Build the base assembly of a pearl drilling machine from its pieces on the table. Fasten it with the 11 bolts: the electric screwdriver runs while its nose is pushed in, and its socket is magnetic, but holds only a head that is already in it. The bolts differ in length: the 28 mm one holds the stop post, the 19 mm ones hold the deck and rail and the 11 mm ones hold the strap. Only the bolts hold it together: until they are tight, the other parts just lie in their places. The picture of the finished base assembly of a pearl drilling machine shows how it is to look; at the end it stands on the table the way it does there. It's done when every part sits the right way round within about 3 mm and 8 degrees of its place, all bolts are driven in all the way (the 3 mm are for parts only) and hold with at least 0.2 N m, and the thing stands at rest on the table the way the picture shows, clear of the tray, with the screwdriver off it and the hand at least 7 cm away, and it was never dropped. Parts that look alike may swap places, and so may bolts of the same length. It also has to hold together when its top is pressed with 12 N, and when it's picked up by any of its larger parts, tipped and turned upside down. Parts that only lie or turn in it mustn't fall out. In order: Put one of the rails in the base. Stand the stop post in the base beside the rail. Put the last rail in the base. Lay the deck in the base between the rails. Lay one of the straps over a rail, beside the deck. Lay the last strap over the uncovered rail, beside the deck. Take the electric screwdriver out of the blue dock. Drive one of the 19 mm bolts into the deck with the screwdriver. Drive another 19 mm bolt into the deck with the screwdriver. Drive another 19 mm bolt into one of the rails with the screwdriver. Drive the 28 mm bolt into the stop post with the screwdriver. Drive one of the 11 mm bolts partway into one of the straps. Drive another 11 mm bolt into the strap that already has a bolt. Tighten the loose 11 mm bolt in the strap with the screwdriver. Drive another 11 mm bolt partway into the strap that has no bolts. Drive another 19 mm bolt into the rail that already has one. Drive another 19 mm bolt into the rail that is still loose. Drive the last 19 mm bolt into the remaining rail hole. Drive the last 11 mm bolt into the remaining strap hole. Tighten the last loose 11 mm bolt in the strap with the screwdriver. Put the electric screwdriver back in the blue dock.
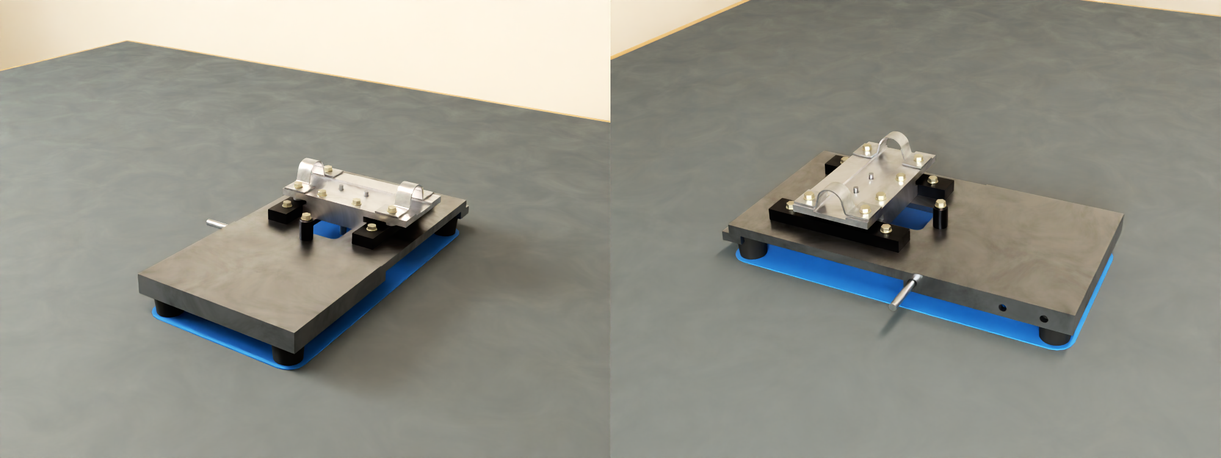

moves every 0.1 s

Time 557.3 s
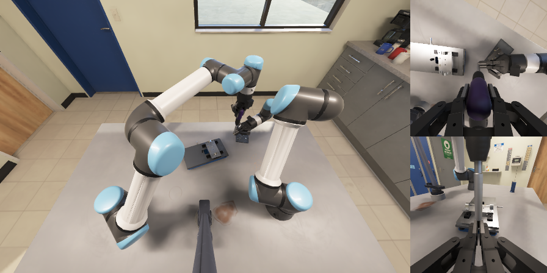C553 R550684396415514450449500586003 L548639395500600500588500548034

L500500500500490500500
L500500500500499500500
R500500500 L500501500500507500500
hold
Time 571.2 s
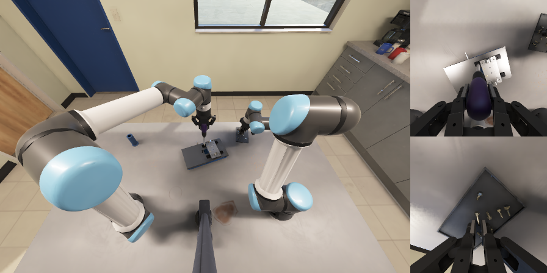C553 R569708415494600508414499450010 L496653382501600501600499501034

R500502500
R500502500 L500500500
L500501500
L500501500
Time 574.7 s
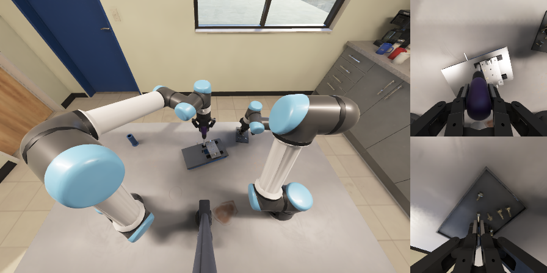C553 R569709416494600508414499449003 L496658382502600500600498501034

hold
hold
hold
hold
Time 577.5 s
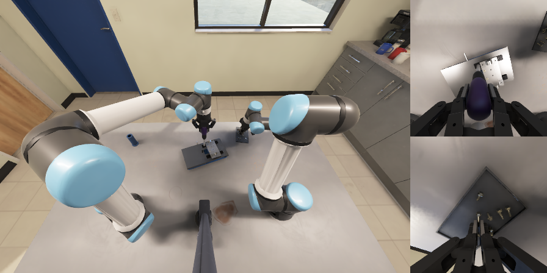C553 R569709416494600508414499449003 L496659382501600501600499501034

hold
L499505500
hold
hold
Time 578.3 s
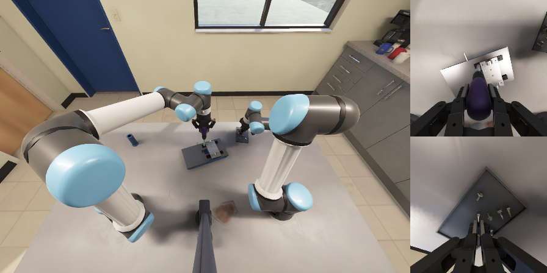C553 R569709416494600508414499449003 L496660382501600501600499501034

hold
hold
hold
hold
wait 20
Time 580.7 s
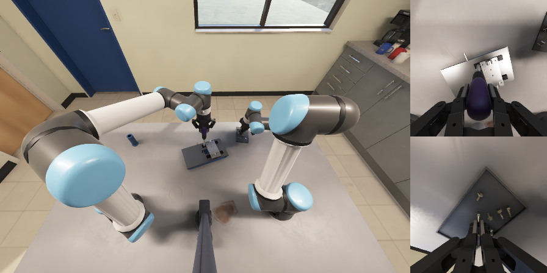C553 R569709416494600508414499449003 L496660382501600501600499501034

R500499500500501501500 L500504499
R500497499497506505500 L500500499
R499494499492513510500 L500495499
R499491499487518515500 L500489499
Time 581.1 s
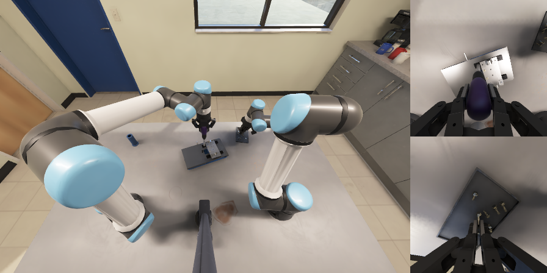C553 R569707415485599502409487462003 L496658382501600501600499501034

R499489500484522517500 L501482500
R498488499482523518500 L509474503
R498489497480522517500 L520471506
R497490495478521516500 L533475509
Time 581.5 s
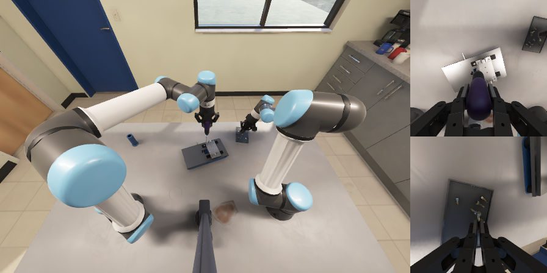C553 R568702414459590485409459501003 L502647383501600501600499501034

R496492493476521515500 L543484511
R496492491474520513500 L548489512499500500500
R495492490473518512500 L549489513
R495492490472517512500 L548489513500500500500
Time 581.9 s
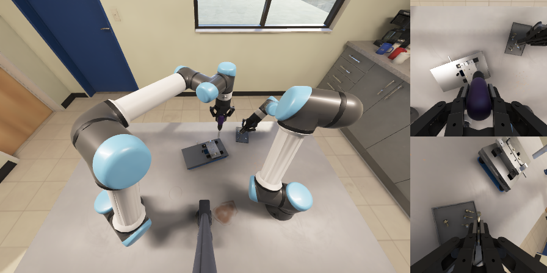C553 R566698410437572470424452544003 L523642389500600500600500501034

R495493490470516511500 L548489512
R496492491469513510500 L547490511
R495492491468511509500 L544491511
R493492490467510508500 L536495509
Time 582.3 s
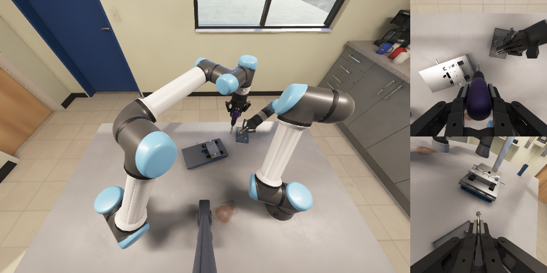C553 R564695406422545457442472577003 L543638394500600500600500501034

R491492488467508507500 L524499507
R482493484472505506500 L512500504
R471493479478503505500 L504500502
R470495480487502503500
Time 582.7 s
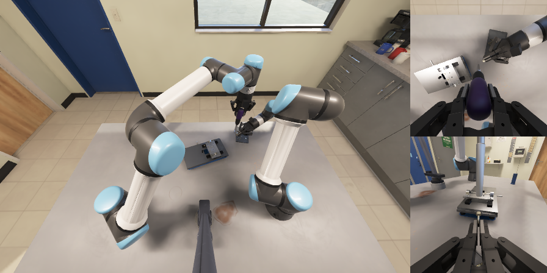C553 R554691399416521450449499586003 L548638395500600500600500501034

R477497485 L500499500500500500500
R487498491
R496499497500500500500
hold
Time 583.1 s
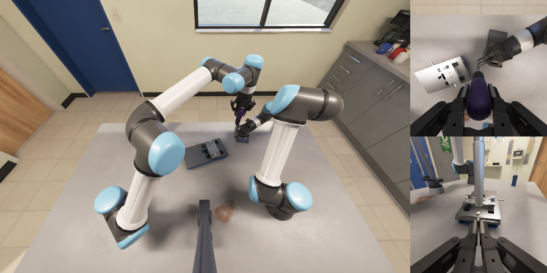C553 R550691396415520450449501586003 L548638395500600500600500501034

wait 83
R500499500 L500499500500499500500
R500497501 L500500500500498500500
R501495502 L500501500500498500500
R501495502 L500501500500498500500
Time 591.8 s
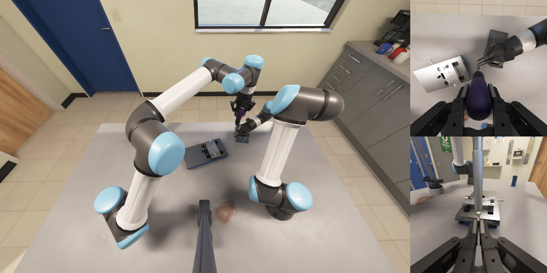C553 R550689396415520450449501586003 L548639395500600500600500504034

R500496501
R499497500 L499500501500499500500
hold
R500499500 L500500500
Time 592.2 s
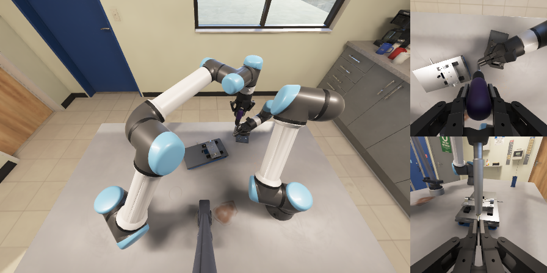C553 R550688396415520450449501586003 L547639395500600500600500505034

R501498500
R500498500
R500499500
R500499501
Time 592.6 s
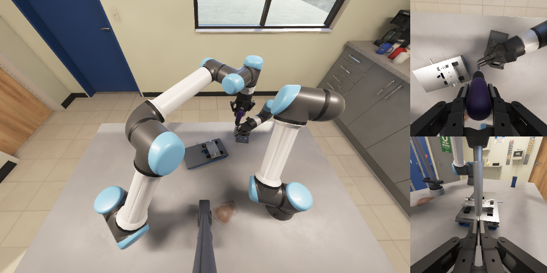C553 R550688396416520450449501586003 L548639395500600500600500505034

L500500500500498500500
R498500500 L500500499500495500500
R498500499 L500500499499498500500
R500500498 L500500500499503500500
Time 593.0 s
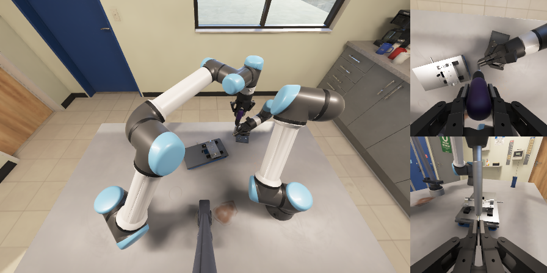C553 R549688396416520450449501586003 L547639395499600500600501508034

L500500500499506499500
R502499499 L500499500500507499500
R502499501 L500499500500503500500
L500500501500497500500
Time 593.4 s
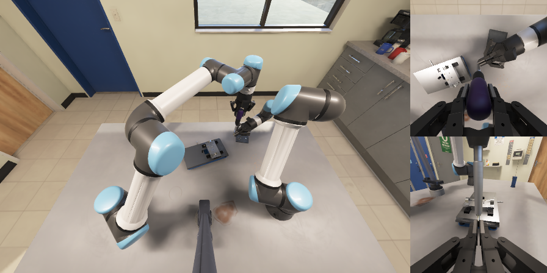C553 R550688396415520450450501586003 L548639395500600500600500502034

R500499502 L500500500500493500500
L500500500500492500500
L500500499500497500500
R499499499 L500500500499504500500
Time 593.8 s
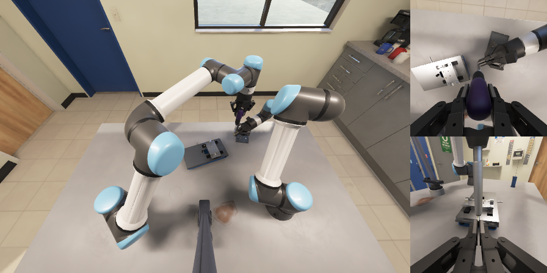C553 R550687396416520450449501586003 L548639395500600500600500509034

R499498499 L500500500499510500500
R500498500 L500501500500513500500
R500498500 L500501499500506500500
R500498500 L500501500500493500500
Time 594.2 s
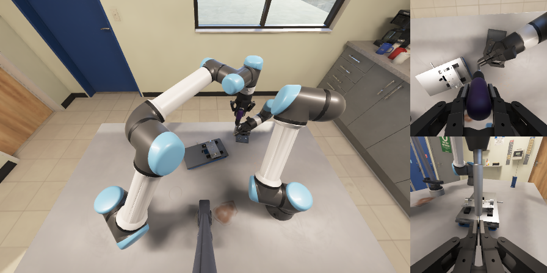C553 R550687396416520450449501586003 L548639395500600500600500499034

L500500500500487500500
L500500500500488500500
L500500500500495500500
R500500500 L500500500500505500500
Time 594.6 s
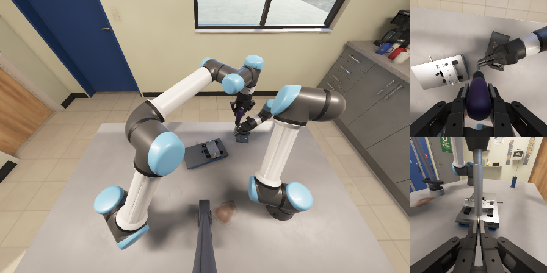C553 R550687396416520450449501586003 L548639395500600500599500510034

L500500500500507500500
hold
hold
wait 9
R500500499500500500514
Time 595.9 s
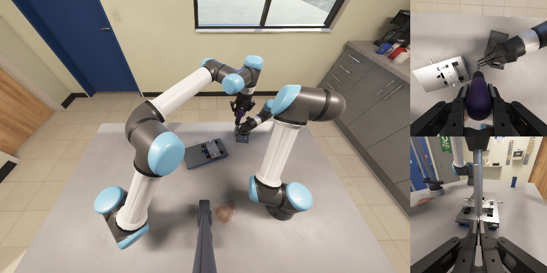C553 R550687396415520450449501586003 L548639395500600500600500505034

R500500499500500500512
R500500500
hold
hold
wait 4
